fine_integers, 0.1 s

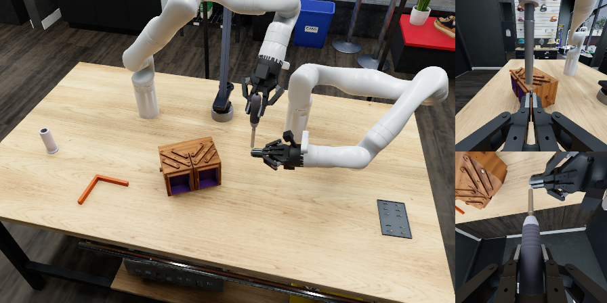R 402 196 385, 64 -15 -76, 23 97 0, 29. L 399 218 199, 0 -99 -14, -100 0 1, 2. Camera 1250 296 1046, -69 -15 -70, -22 98 1
40233,19592,38521,2797,24179,-992,2855,39940,21802,19893,13142,-13105,11322,180

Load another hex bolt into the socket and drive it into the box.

40221,19598,38596,2792,24176,-986,0,39918,21823,19866,13165,-13098,11335,32
